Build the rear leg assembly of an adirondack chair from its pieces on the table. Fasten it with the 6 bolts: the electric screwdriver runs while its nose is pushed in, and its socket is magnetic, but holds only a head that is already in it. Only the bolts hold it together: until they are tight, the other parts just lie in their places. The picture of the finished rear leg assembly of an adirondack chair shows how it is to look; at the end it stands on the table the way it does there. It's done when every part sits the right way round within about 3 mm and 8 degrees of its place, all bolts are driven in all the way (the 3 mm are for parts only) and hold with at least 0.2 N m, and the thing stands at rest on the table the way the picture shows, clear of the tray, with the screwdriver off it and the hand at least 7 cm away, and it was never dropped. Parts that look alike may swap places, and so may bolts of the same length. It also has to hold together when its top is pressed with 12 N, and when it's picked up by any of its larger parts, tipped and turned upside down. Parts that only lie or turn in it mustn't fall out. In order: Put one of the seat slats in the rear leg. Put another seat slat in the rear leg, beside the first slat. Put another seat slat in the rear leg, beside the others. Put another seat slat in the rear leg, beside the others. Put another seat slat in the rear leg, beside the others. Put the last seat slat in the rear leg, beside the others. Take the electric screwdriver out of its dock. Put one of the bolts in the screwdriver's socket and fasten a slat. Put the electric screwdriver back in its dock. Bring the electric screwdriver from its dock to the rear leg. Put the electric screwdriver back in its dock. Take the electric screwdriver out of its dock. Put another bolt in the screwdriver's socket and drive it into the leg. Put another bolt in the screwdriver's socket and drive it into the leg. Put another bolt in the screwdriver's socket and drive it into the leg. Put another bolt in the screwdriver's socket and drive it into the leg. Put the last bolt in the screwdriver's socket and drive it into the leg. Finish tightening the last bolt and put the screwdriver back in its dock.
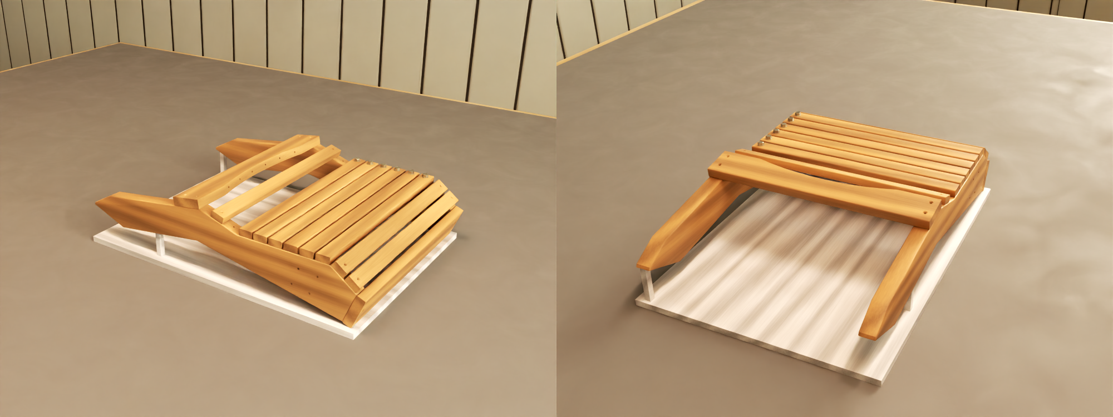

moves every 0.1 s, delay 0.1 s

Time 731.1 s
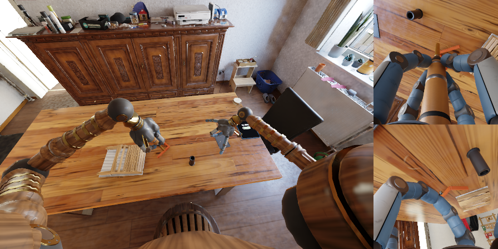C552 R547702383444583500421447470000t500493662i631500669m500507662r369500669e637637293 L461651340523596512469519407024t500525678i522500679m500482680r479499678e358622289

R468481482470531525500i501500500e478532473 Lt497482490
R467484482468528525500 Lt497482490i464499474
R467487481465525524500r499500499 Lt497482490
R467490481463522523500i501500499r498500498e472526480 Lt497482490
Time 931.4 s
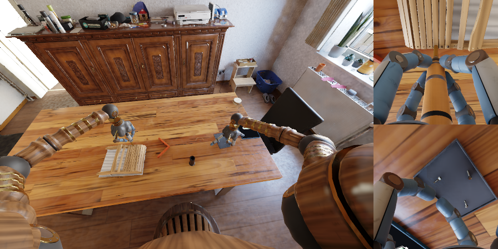C552 R586741396501600500470500595009t500486663i646500658m500514663r355500659e634622316 L395705379501600501433501426024t500522678i522500678m500479678r478500678e351612286

hold
hold
hold
hold
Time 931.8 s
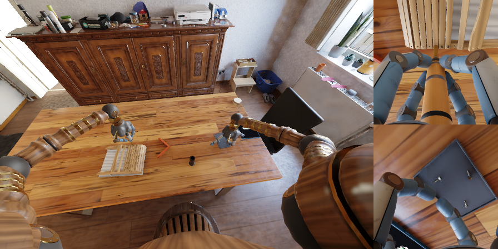C552 R586741396501600500470500595009t500486663i646500658m500514663r355500659e634622316 L395705379501600501433501426024t500522678i522500678m500479678r478500678e351612286

hold
hold
R499502498 L498499498500500499500
R498506495500499500500 L496498498501500498500e498498498
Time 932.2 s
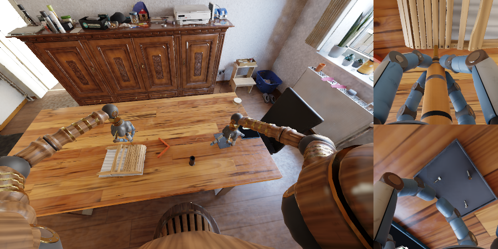C552 R586741396501600500470501595009t500486663i646500658m500514663r355500659e634623316 L395705379501600501433501426024t500522678i522500678m500479678r478500678e351612285

R497510493500497500500 L492498497501500493500
R497513492500496500500 L487498496501500488500
R497512493500497500500 L484499496502500485500
R498509495 L482500495503500484500
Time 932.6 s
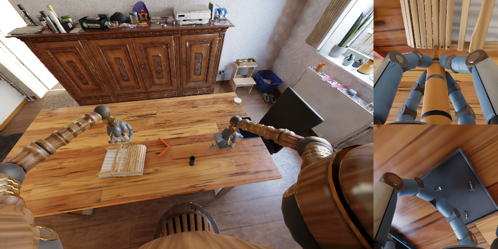C552 R585747393501600500465501594009t500486663i646500658m500514663r355500659e633625315 L391705378517599503434513426024t500522678i521500678m500479678r478500678e348615277

R500506498 L482501495503500483500
R500504499 L482501495502500483500
L484500496502500485500r529501481e503510492
Rt500501500m499500500 L487498498502500488500
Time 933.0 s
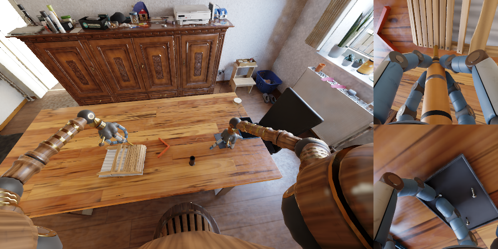C552 R585748393501600500465501594009t500486662i646500658m500514662r355500659e632626315 L385706377538592506439530426024t500522678i521500678m500479678r478500678e348620270

Rt500505500m500496500 L493492498501500492500
Rm500496501 L498486498
Rt500504501m500496501 L509480494500498501500
Rt500504501m500496501 L522475487499496502500
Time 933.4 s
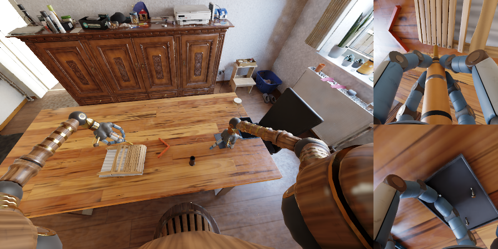C552 R585749393501600500465501594000t500491662i646500658m500510662r355500659e632627315 L383702376547588508443537427024t500522678i521500678m500479678r478500678e349622268

Rt500501501m500499501 L534473482498495503500e492493489
Rt500501499i499500501m500497498r500500499 L541472480497494503500
R500501499t500502497i494500505m500495496r502500502 L545471480497494503500
R500499499t500502498i492500506m500496497r504500503 L546471480498494503500e496493499
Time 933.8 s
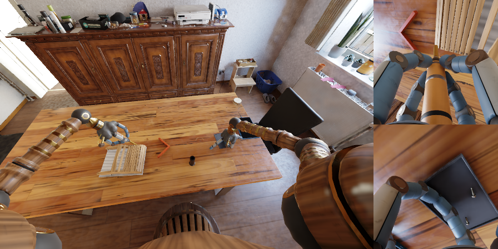C552 R585748393501600500465501594000t500493662i645500658m500508662r357500661e632626316 L398691369541591509448532421024t500522678i521500678m500479678r478500678e345619262

R500495500t500503498i492500506m500495497r504500503 L546472479498494503500
R501491501i492500506r504500503 L544472478497494502500
R502487503t500504497i493500505m500494496r503500502e502492505 L543471477497494502500e499493509
R503484505i492500505m500493495r502500501 L543471477498494502500
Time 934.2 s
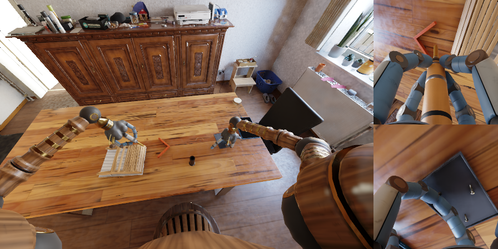C552 R585746393501600500465501594000t500493662i635500666m500508662r366500668e632626316 L417679360536593510455527415024t500522678i521500678m500479678r478500678e343617260

R503485506i492500505r502500501 L544471477498494503500
R503489504i492500505 L545472478498493503500
R502494502t500502498i494500504m500497497r496500497 L544473479498493502500e506493528
Rr493500495 L543473479498494502500
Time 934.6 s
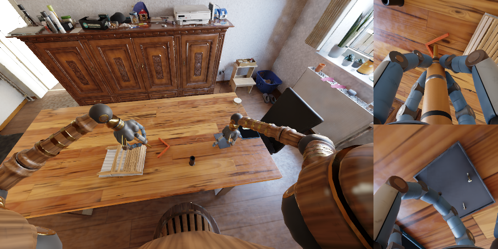C552 R586741396501600500465501594000t500493662i626500672m500507662r374500673e634622317 L437667350530595511463523410023t500522678i521500678m500479678r478500678e344614267

R500499499i501500500r491500494 L542473478498494503500
Ri503500498r491500494 L541473478499494503500
Rt500502499i504500498r492500494 L534477482499495502500
Ri503500498 L525484486499496501500
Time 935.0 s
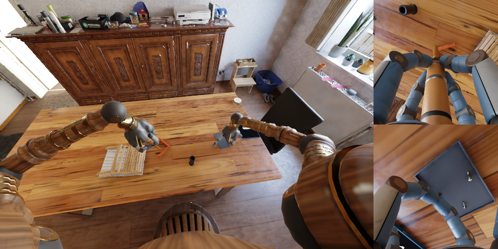C552 R586741396501600500465501594000t500493662i626500672m500508662r367500669e634622317 L455655342524596513471520406023t500522678i521500678m500479678r478500678e348611282

L513491491
L503496496
hold
Rr495500496
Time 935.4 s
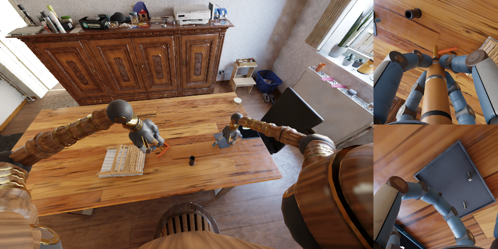C552 R586741396501600500465501594000t500493662i628500671m500508662r369500670e634622317 L460652339523597512473518405023t500522678i521500678m500479678r478500678e351610289

hold
Ri501500500
hold
hold
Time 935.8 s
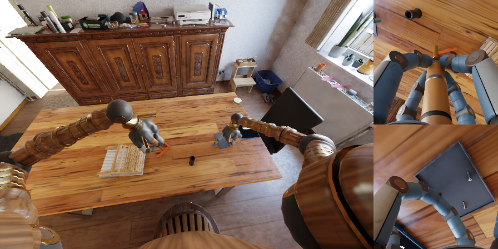C552 R586741396501600500465501594000t500494662i629500670m500508662r369500670e634622317 L460652339523597512473518405023t500522678i521500678m500479678r478500678e352610289

hold
hold
Ri500500499
hold
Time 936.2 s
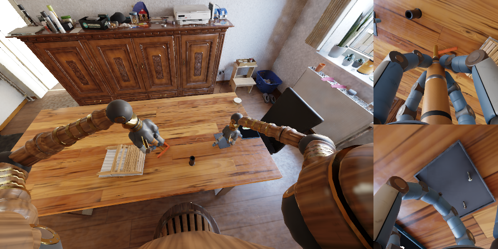C552 R586741396501600500465501594000t500494661i629500670m500507661r369500670e634622317 L460652339523597512473518405023t500522678i521500678m500479678r478500678e352610289

hold
Lm499530481
hold
Ri500500501
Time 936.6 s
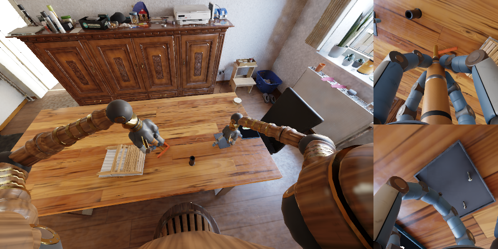C552 R586741396501600500465501594000t500494661i629500669m500507661r369500670e634622317 L460652339523597512473518405023t500522678i521500678m500479678r478500678e352610289

hold
hold
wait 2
Ri500500499
hold
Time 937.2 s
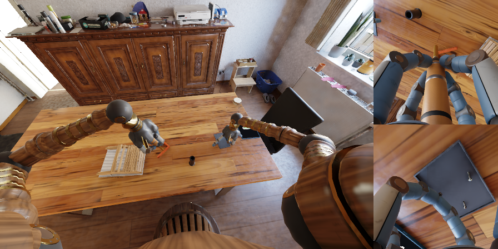C552 R586741396501600500465501594000t500494661i629500670m500507661r369500670e634622317 L460652339523597512473518405023t500522678i521500678m500479678r478500678e352610289

hold
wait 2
Ri500500501
hold
hold
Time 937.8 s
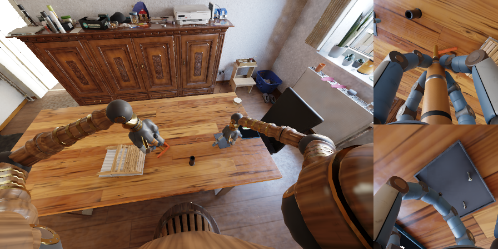C552 R586741396501600500465501594000t500494661i630500670m500507661r369500670e634622317 L460652339523597512473518405023t500522678i521500678m500479678r478500678e352610289

hold
Rm500496498
Ri501500499
hold
Rt500502499i500500499
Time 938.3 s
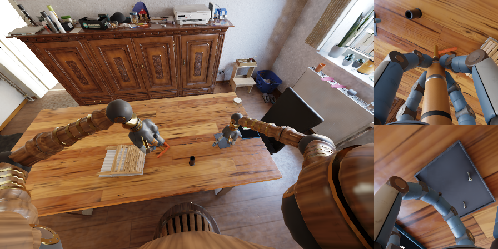C552 R586741396501600500465501594000t500494662i630500670m500507662r369500670e634622317 L460652339523597512473518405023t500522678i521500678m500479678r478500678e352610289

Ri499500500
Li471500481
hold
hold
Lr529501481
hold
hold
Lt500480489
hold
hold
Lt500480488
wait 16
Lm500529480
hold
hold
R499495498i499500501r495500496 Lm500529481
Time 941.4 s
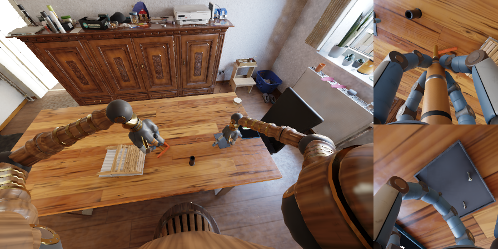C552 R586741396501600500465501594000t500494662i629500670m500507662r369500670e634622317 L460652339523597512473518405023t500522678i521500678m500479678r478500678e352610289

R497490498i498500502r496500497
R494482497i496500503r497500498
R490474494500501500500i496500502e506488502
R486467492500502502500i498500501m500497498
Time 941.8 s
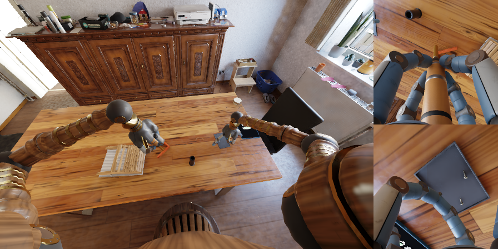C552 R584735395501600500465501594000t500494662i626500672m500507662r369500670e635620316 L460652339523597512473518405023t500522678i521500678m500479678r478500678e351610289

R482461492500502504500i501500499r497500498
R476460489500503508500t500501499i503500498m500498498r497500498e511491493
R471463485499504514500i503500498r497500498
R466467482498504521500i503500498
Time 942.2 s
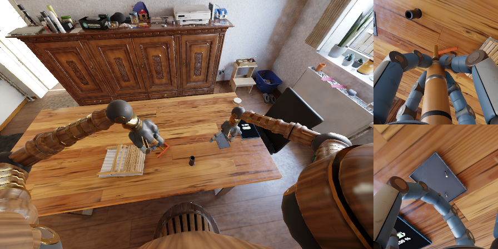C552 R575719391492600501470497595000t500494662i626500671m500507662r366500667e641615314 L460652339523596512473518405023t500522678i521500678m500479678r478500678e352610289

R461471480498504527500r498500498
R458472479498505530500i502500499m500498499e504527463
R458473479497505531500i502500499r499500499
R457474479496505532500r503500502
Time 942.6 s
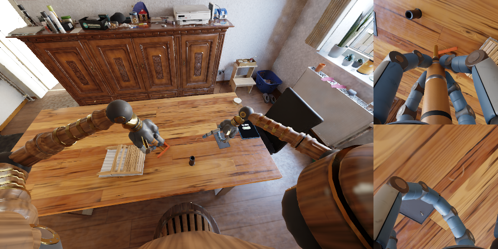C552 R557706382455589499479490597000t500494662i629500670m500507662r364500666e645622299 L460652339523596512473519405023t500522678i521500678m500479678r478500678e351610289

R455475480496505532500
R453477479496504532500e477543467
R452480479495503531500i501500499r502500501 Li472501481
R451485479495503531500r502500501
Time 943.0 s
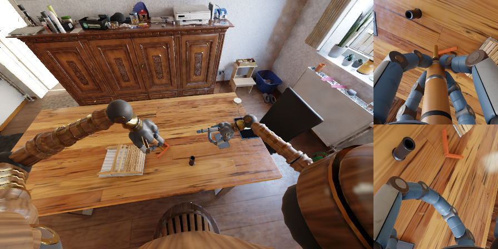C552 R536694373420560499490490599000t500494662i630500669m500507662r367500668e640639283 L460652339523596512473518405023t500522678i521500678m500479678r478500678e351610289

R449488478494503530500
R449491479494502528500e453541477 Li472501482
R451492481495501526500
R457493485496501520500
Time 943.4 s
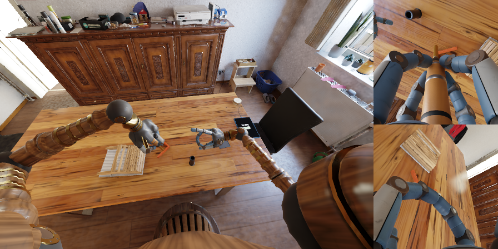C552 R511687363401516498498497600000t500494662i631500668m500507662r369500669e617662268 L460652339523597512473518405023t500522678i521500678m500479678r478500678e352610289

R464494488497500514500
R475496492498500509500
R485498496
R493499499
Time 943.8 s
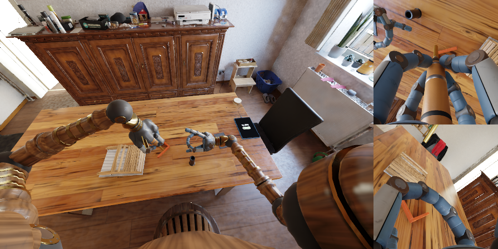C552 R500685360400501499499500600000t500494662i631500668m500507662r369500669e608667265 L460652339523596512473518405023t500522678i521500678m500479678r478500678e352610289

hold
hold
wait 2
L502498499
L507498502
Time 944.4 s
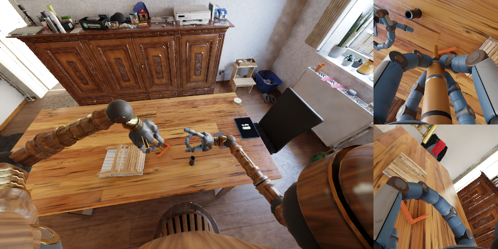C552 R498685360400502499499500600000t500494662i631500668m500507662r369500669e607668265 L460652339523596512473519405023t500522678i521500678m500479678r478500678e352610289

L515498506
L525499512
L533499516e525497536
L538498518
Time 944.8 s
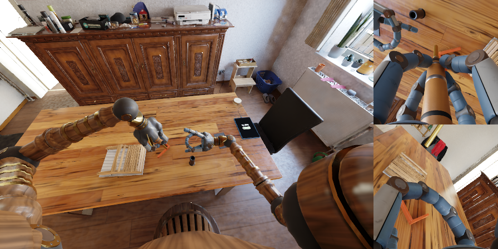C552 R498685360400502499499500600000t500494662i631500668m500507662r369500669e607668266 L466652343523597512473518405023t500522678i521500678m500479678r478500678e357610297

L537497519
R500499498 L533497516
L527497512e523496522
L522497510501499499500
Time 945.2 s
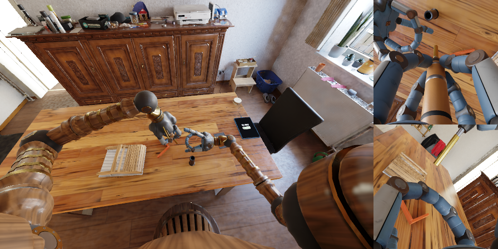C552 R498685360400501499499500600000t500494662i631500668m500507662r369500669e607668265 L481652351523597511473518405023t500522678i521500678m500479678r478500678e370609312

L518497508i472500482
L512498505
L507499503
L503499501
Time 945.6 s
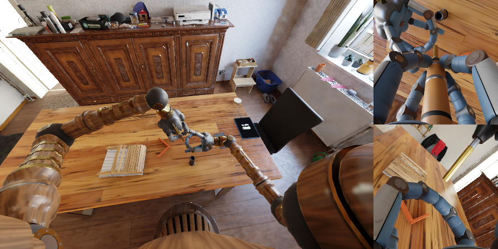C552 R498685360400501499499500600000t500494662i631500668m500507662r369500669e606668265 L490652355523597512474518405023t500522678i521500678m500479678r478500678e377608319

hold
hold
hold
hold
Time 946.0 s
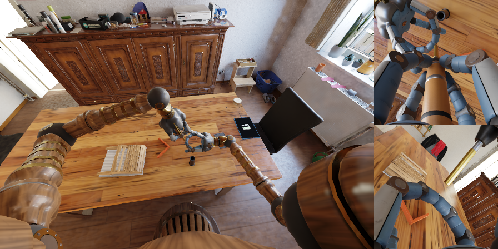C552 R498685360400501499499500600000t500494662i631500668m500507662r369500669e607668265 L491652356523596512474518405023t500522678i521500678m500479678r478500678e378608319

hold
hold
hold
hold
hold
hold
hold
hold
hold
hold
hold
hold
hold
hold
hold
hold
hold
hold
hold
hold
hold
hold
hold
Lm500529482
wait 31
Lt499479488
Lt499479488
hold
hold
hold
hold
hold
hold
hold
hold
hold
hold
hold
hold
hold
hold
hold
hold
hold
hold
hold
hold
Lt499479487
Lt499479487
hold
hold
hold
hold
hold
hold
hold
hold
hold
hold
hold
hold
hold
hold
hold
hold
hold
hold
hold
hold
hold
hold
hold
hold
Lt499479488
Lt499479488
hold
Lt499479487
Lt499479487
Lt499479487
Lt499479488
Lt499479488
Lt499479488
Lt499479487
Lt499479487
Lt499479488
Lt499479488
Lt499479488
Lt499479488
Lt499479487
Lt499479487
Lt499479488
Lt499479488
Lt499479488
Lt499479488
Lt499479488
Lt499479488
Lt499479488
Lt499479487
Lt499479488
Lt499479488
Lt499479488
Lt499479488
Lt499479488
Lt499479488
Lt499479488
Lt499479488
Lt499479488
Lt499479488
Lt499479488
Lt499479488
Lt499479488
Lt499479488r529500481
Lt499479488
Lt499479488
Lt499479487m499529481r529501481
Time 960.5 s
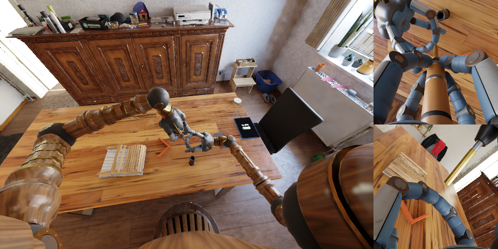C552 R498685360400501499499500600000t500494662i631500668m500507662r369500669e607668265 L491652356523596512474519405023t500522678i521500678m500479678r478500678e378608319

Lt499479487
Lt499479488
Lt499479488
Lt499479488
Lt499479488
Lt499479488
Lt499479488i473500483
Lt499479488
Lt499479488
Lt499479488
Lt499479488
Lt499479488
Lt499479488
Lt499479487
Lt499479487
Lt499479488
R499497498 Lt499479488
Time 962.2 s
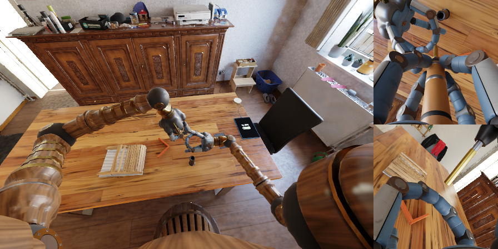C552 R498685360400501499499500600000t500494662i631500668m500507662r369500669e607668265 L491652356523596512474519405023t500522678i521500678m500479678r478500678e378608319

R498495498501500499500 Lt499479488
R498493498502500497500 Lt499479487m500529481
R497492497502500497500 Lt499479487
R497493497501500498500 Lt499479487
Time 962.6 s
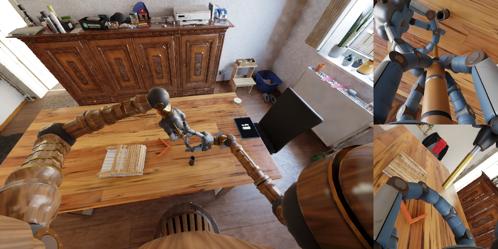C552 R498683360400504499498498600000t500494662i631500668m500507662r369500669e608667265 L491652356523596512474519405023t500522678i521500678m500479678r478500678e378608319

R498494498 Lt499479488
R499496498 Lt499479488
R499497499 Lt499479488
R499497499e503499505 Lt499479487
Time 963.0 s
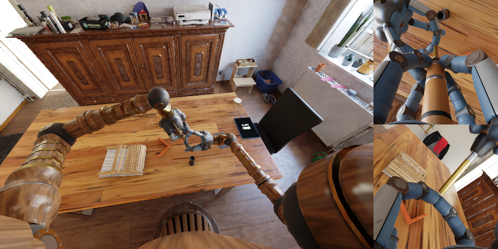C552 R497682359400505499499498600000t500494662i631500668m500507662r369500669e609666265 L491652356523596512474519405023t500522678i521500678m500479678r478500678e378608319

R499497498 Lt499479487
R500497498 Lt499479487
R500497498 Lt499479487
Lt499479488
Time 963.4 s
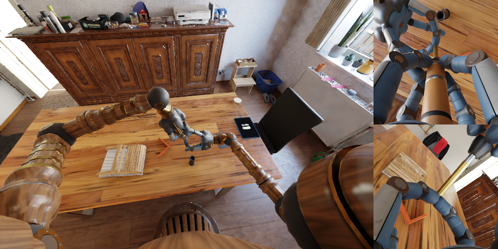C552 R497680359400505499498498600000t500494662i631500668m500507662r369500669e610666266 L491651356523596512474519405023t500522678i521500678m500479678r478500678e378608319

R500500499 Lt499479488
Lt499479487
R500500499500500499500 Lt499479487
R499498498 Lt499479487
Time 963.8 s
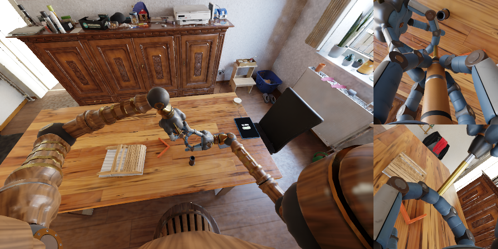C552 R497680359400505499498498600000t500494662i631500668m500507662r369500669e610666266 L491651356523596512474519405023t500522678i521500678m500479678r478500678e378608319

R499496498 Lt499479487
Lt499479487
Lt499479487
R500501499 Lt499479487
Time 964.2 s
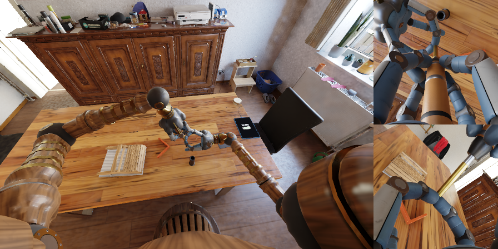C552 R497680359400506499498498600000t500494662i631500668m500507662r369500669e611665266 L491651356523596512474519405023t500522678i521500678m500479678r478500678e378608319

R500503500500499500500 Lt499479487
R500503500500493500500e488504515 Lt499479487
R500501500500487500500 Lt499479487
R499498501500489500500 Lt499479487
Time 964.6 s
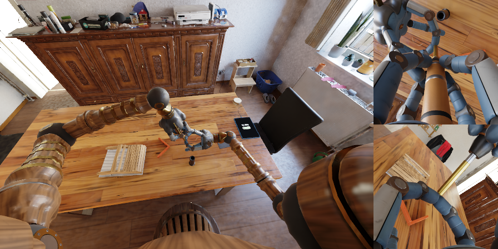C552 R497681360401506491491498600000t500493662i631500668m500507662r369500669e609666269 L491652356523596513474519405023t500522678i521500678m500479678r478500678e377608319

R498496500500495500500 Lt499479487
R499495498 Lt499479487
R499495497500500500500 Lt499479487
R500499498 Lt499479487
